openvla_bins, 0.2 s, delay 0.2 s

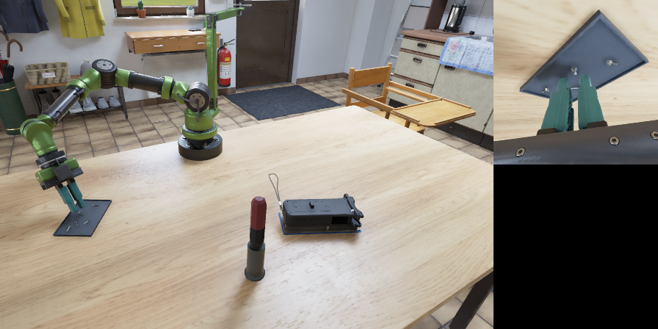R -464 113 849, 38 91 19, 62 -40 68, 12. Camera 584, 3 -86 -52

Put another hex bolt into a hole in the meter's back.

127 125 128 113 137 112 33
